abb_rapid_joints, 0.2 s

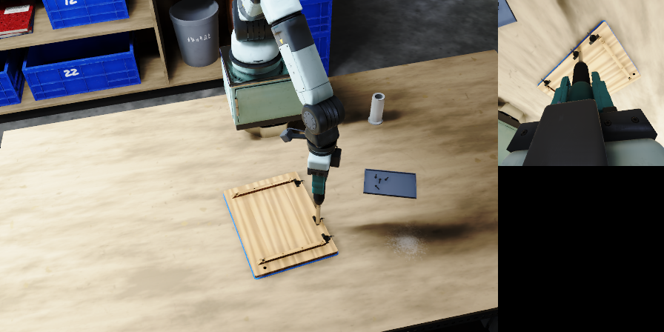R joints 5 40 16 103 -17 39 -43, 482 33 181, 0 0 -100, 90 -43 0, 35. Camera 1352 -247 1173, -70 9 -71, 18 98 -6
MoveAbsJ [4.5,40.4,16.3,103.5,-17.3,38.5,-42.8], vmax, fine, tool0;
g_MoveTo 35.3;

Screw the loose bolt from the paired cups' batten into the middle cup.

MoveAbsJ [4.5,40.5,16.3,103.5,-17.4,38.3,-42.7], vmax, fine, tool0;
g_MoveTo 0.0;
